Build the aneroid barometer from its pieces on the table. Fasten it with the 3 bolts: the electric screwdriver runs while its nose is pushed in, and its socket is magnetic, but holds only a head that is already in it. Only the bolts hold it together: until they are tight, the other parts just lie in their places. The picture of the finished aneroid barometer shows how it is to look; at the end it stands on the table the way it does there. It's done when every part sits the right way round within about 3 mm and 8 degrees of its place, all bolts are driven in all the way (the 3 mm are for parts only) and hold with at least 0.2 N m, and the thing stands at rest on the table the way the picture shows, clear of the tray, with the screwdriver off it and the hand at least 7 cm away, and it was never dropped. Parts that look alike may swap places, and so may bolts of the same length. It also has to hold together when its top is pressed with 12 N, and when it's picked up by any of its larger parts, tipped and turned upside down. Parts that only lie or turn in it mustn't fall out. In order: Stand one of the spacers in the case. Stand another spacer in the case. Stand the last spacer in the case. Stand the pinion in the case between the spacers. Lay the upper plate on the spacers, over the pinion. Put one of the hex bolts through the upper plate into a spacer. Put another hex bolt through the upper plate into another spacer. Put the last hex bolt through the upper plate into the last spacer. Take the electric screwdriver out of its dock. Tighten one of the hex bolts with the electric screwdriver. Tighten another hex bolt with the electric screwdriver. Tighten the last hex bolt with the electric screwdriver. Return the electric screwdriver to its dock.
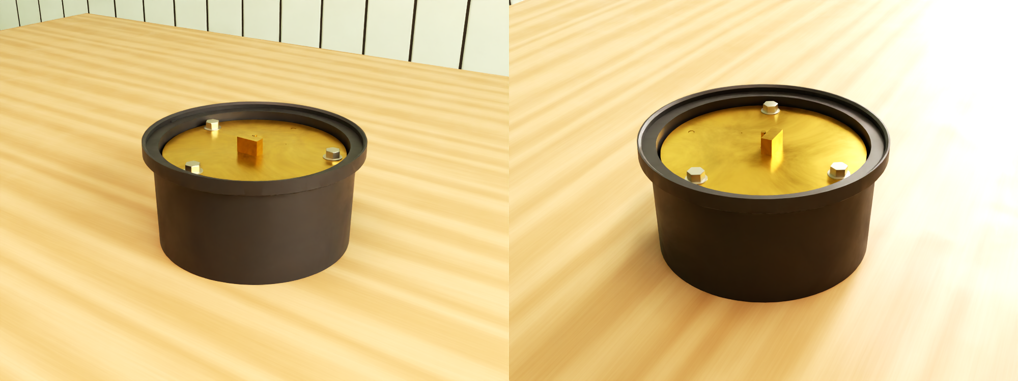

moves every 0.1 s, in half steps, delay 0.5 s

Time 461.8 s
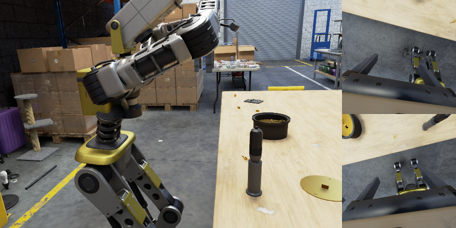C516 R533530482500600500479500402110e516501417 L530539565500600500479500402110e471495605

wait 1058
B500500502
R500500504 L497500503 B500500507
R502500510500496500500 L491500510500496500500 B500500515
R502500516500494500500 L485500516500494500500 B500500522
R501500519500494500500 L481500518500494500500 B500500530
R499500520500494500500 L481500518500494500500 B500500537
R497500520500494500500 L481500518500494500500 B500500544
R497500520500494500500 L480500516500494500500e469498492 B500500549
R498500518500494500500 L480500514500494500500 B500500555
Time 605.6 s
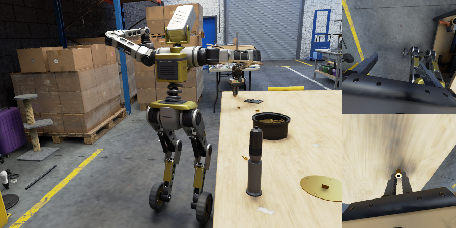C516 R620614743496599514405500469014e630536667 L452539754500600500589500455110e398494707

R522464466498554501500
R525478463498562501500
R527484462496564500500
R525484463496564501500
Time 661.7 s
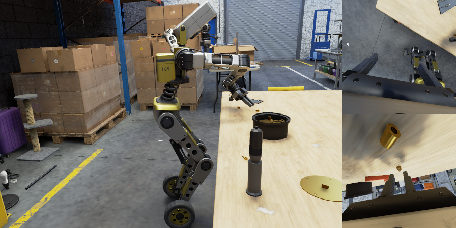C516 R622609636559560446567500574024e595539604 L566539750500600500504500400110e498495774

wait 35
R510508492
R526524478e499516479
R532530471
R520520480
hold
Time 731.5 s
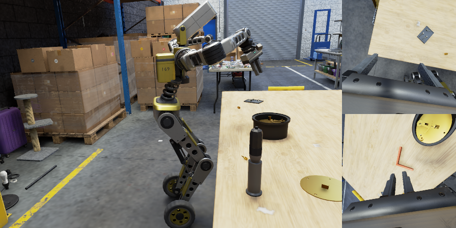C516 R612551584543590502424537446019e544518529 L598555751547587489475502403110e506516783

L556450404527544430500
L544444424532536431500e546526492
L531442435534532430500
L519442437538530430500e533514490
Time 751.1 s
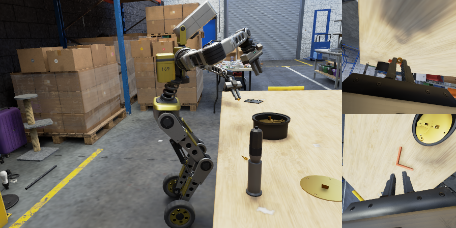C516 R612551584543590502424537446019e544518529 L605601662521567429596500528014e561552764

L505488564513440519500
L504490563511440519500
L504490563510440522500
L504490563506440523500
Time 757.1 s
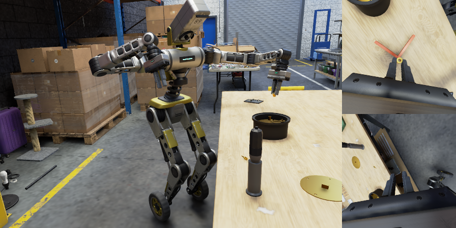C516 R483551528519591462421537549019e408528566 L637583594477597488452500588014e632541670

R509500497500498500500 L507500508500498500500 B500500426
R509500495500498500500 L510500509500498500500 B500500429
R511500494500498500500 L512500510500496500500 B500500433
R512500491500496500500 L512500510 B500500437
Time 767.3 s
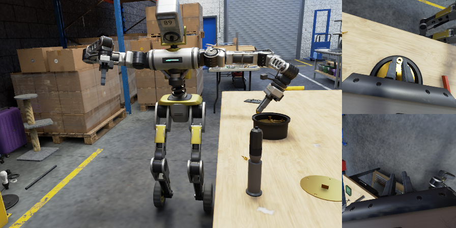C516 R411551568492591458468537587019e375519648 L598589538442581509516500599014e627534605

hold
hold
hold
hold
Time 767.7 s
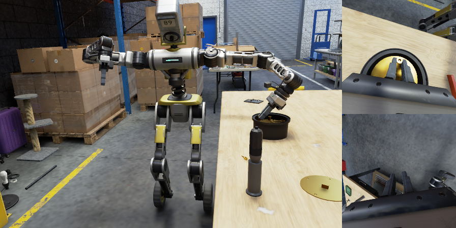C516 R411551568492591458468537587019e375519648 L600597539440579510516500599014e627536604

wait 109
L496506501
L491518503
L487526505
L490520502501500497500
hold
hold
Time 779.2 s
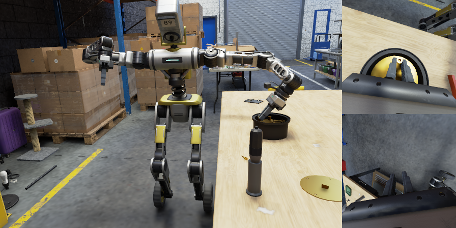C516 R411551568492591458468537587019e375519648 L600598539440580510516500599014e627536604

hold
hold
hold
hold
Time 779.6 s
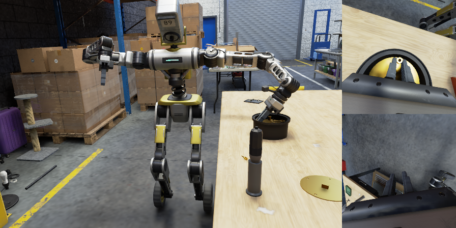C516 R411551568492591458468537587019e375519648 L598602540441580510516499599014e627537604

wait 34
L500500500500500500515
L500500500500500500504
L500500500500500500496
hold
L500500500500500500496
hold
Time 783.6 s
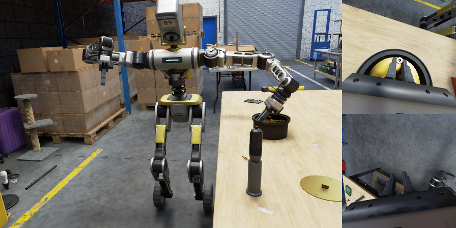C516 R411551568492591458468537587019e375519648 L598602540441580510516499599017e626537603

L500500500500500500497
hold
hold
L500492500
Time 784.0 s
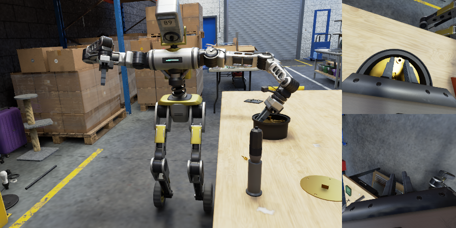C516 R411551568492591458468537587019e375519648 L598602540441580510516499599025e626537603

L500480500
L504462500
L508450499
L510452498
L508466499
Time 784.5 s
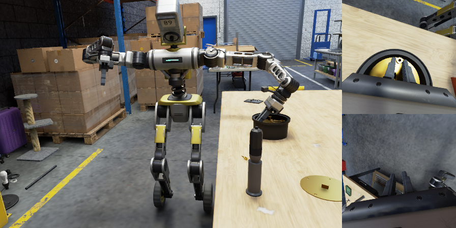C516 R411551568492591458468537587019e375519648 L598602540441580510516499599019e626537603

L504482499
L502494499
hold
L500500500
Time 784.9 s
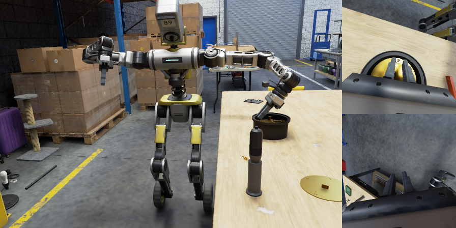C516 R411551568492591458468537587019e375519648 L598595540441580510516499599019e627535605

hold
hold
hold
hold
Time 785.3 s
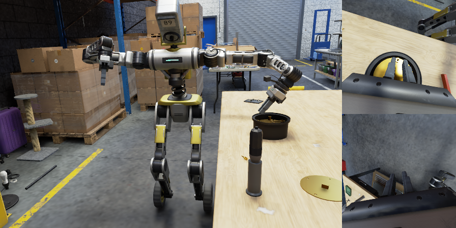C516 R411551568492591458468537587019e375519648 L600590540441580510516499599019e627534605

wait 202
L500488500
L497476497499502498500
L487476483497510486500
L476486469494520472503
L464502454491528463500
L459514447486532456500
L458522443481534454496
L456522444479534455500
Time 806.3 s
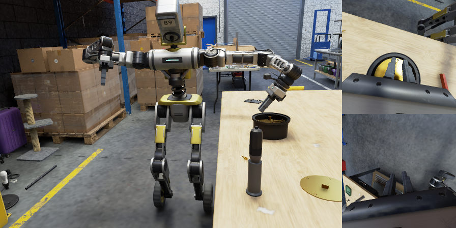C516 R411551568492591458468537587019e375519648 L599587539443581511517499598019e627534605

L456522444475534456496
L457522441471536457500
L457522441470536460500
L455522442469534462500
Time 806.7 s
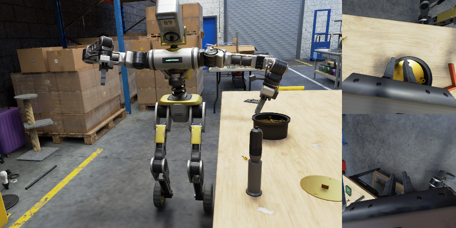C516 R411551568492591459468537587019e375519648 L592588529471595513537499593022e622538595

L455522442465534464500
L454522440462536467500
L454522440461536470503
L455522442459536470500
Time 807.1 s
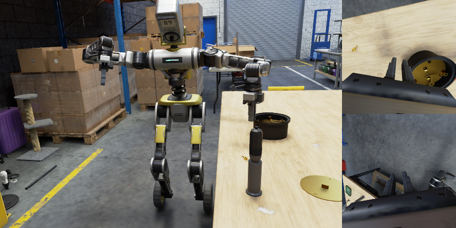C516 R411551568492591458468537587019e375519648 L582592517504600498560500580016e614542583

L455522442456536474500
L455524442456534478496
L467532444462528484500e482522492
L481542447472522489500
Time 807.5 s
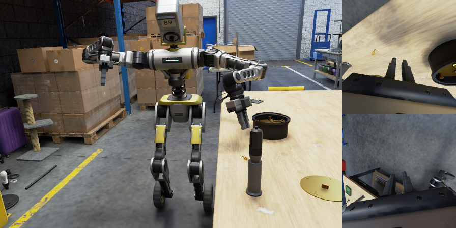C516 R411551568492591458468537587019e375519648 L572597504525592469579500562016e607545577

L495540459483512494500
L504532475493504498500
L506518487
L505508496500500500503
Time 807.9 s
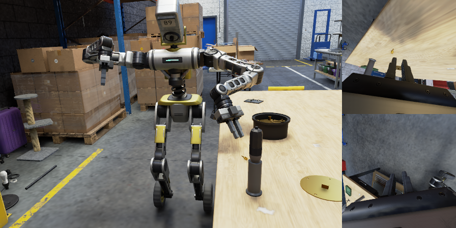C516 R411551568492591458468537587019e375519648 L563602492528572437592500540015e602550574

hold
L503500501500500500496
hold
hold
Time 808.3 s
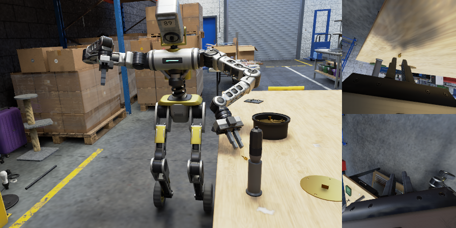C516 R411551568492591458468537587019e375519648 L561609484525564427594500533015e598554572

hold
hold
hold
hold
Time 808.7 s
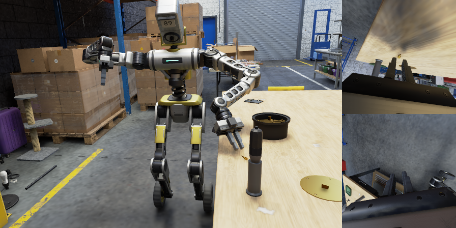C516 R411551568492591458468537587019e375519648 L562610484525564427595500533014e598555572

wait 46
L501504497
L503512486
L507522474
L510528471500498500500
L511524477
hold
L501502497e497508503
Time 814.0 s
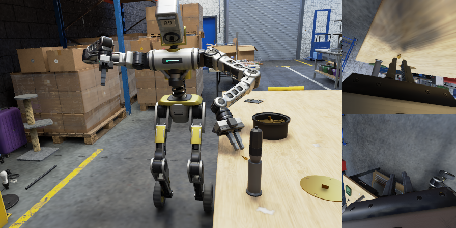C516 R411551568492591458468537587019e375519648 L562610484525564427594500533014e598555572

hold
hold
hold
hold
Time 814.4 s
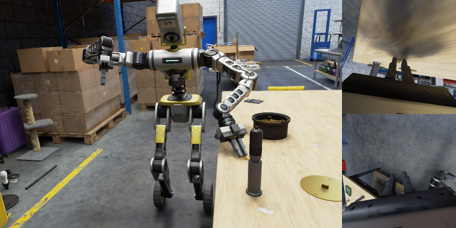C516 R411551568492591458468537587019e375519648 L564615478526564428594500534014e594557571

hold
L500500500500500500497
hold
hold
L500500500500500500497
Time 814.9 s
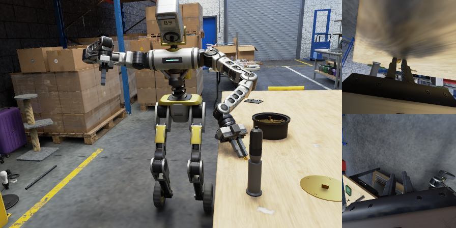C516 R411551568492591458468537587019e375519648 L564615478526564428594500534014e594558571

hold
L500500500500500500497
hold
hold
hold
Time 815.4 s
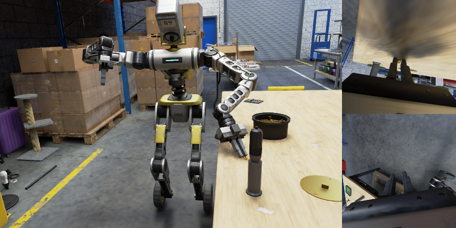C516 R411551568492591458468537587019e375519648 L564615478526564428594500534006e594558571

hold
L500500500500500500508
hold
hold
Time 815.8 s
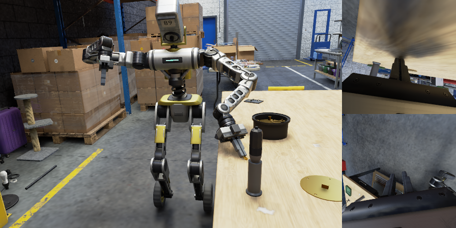C516 R411551568492591458468537587019e375519648 L564615478526564428594500534002e594558571

hold
hold
hold
hold
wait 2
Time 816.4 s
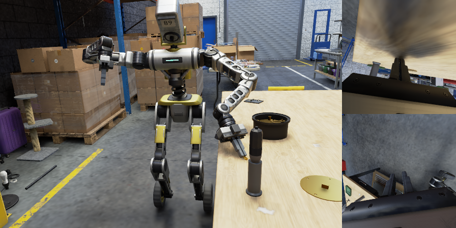C516 R411551568492591458468537587019e375519648 L564615478526564428594500534003e594558571

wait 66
L500498500
L500484500
L503466501503502501500
L507446506505508502500
L512432515512516504500
L523430528523530504500
L532436541532542505500
L534444547534548505500
L535452549537552501500
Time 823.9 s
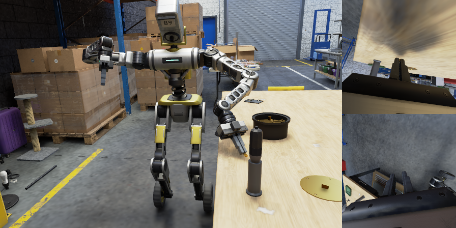C516 R411551568492591459468537587019e375519648 L564610479525565428595500533003e595556571

L535460549538552499500
L535464549537552495500
L533470550535552491500
L533472550534550489500
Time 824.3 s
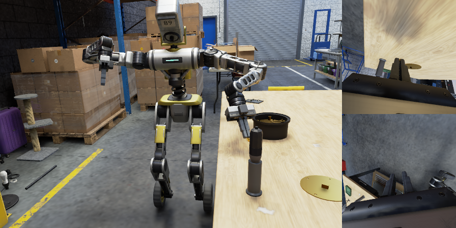C516 R411551568492591458468537587019e375519648 L570596485507577437600499509003e607546577

L537474548535550485500
L539478547534550481500
L537482548530550478500
L537486548527550475500
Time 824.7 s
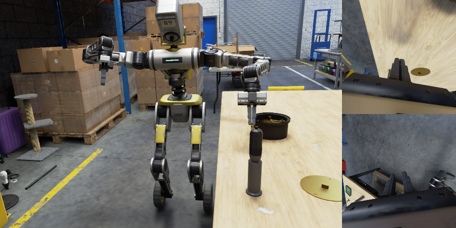C516 R411551568492591458468537587019e375519648 L577588496489591460596499472003e614539583

L539488547526550471500
L539490547523550470500
L537494548520550469500
L539496547518550468500
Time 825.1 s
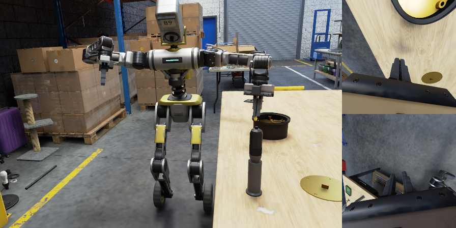C516 R411551568492591458468537587019e375519648 L585582506490599487579500439003e614535582

L538500546513550465500
L538504546510550464500
L538508546508548465500
L538510546506548464500
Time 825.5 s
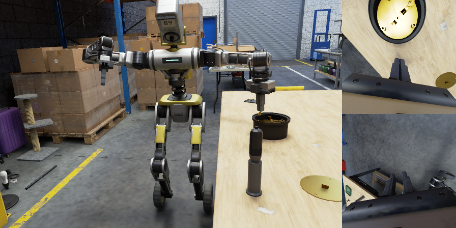C516 R411551568492591459468537587019e375519648 L592580516509599505551499414003e613533581

L538516546501550463500
L536526544498548467500
L528542535497538474500
L520554525497526482500
